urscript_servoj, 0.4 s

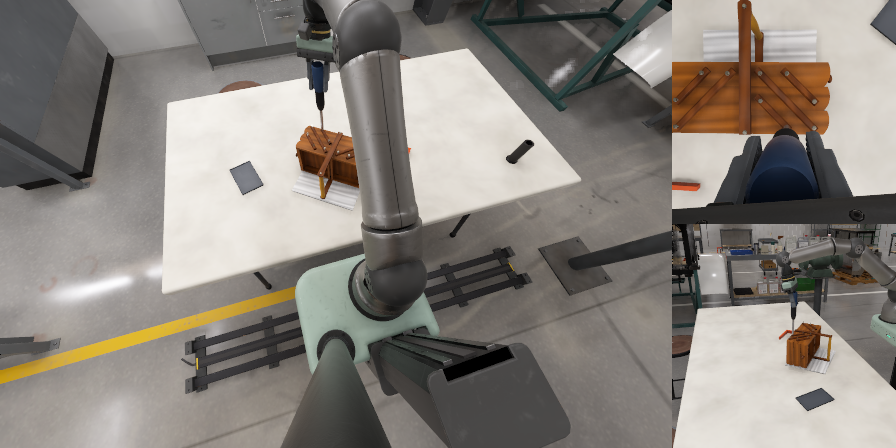R joints 3 45 0 58 7 90 28, 645 1 339, -23 13 -96, 51 86 -1, 34. Torso joints 570. Base. Camera -11 133 798, 39 -11 -91, -28 -96 0
servoj([0.0437, 0.7935, 0.0007, 1.0095, 0.1211, 1.5763, 0.4847])
rq_move(176)
set_torso([0.570])
set_base([0.000, 0.000, 0.0000])

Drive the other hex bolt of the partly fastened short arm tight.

servoj([0.0547, 0.7912, 0.0021, 1.0138, 0.1263, 1.5738, 0.4728])
rq_move(199)
set_base([0.000, 0.000, 0.0001])
